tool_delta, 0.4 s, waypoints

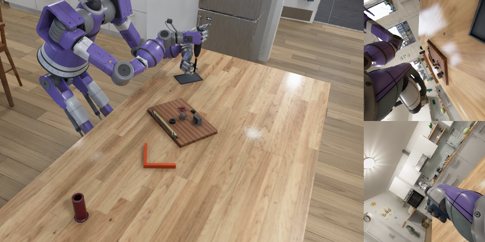R 173 608 1533, 70 -8 71, 71 -6 -71, 0, tips 65 95 80, 21 36 77, 5 34 74, -11 32 72. L 136 831 1485, 66 19 -72, 73 2 68, 0, tips 17 -42 105, 19 -52 109, 6 -44 65, -10 -42 58. Base. Camera 1717, 5 62 79, 100 -8 0

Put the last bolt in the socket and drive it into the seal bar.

R501500500500499500500t499500500i501502493m500503493r500502495 L499497499t501498500i501505497m500500501r500500502 B500500500
